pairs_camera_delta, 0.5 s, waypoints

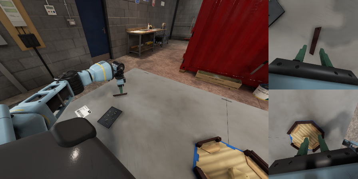R 491 249 118, 0 79 61, -36 57 -74, 33. L -113 4 756, 1 79 62, -26 -59 76, 45. Base. Head 38 38. Camera 526, 0 -79 -62

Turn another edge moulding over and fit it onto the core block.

R: position x=+0 y=+0 z=+0 grip=+1 | L: position x=-2 y=+34 z=+30 rotation rx=+0.0 ry=+0.2 rz=+0.2 | base forward=+0 left=+0 turn_left=+0.0
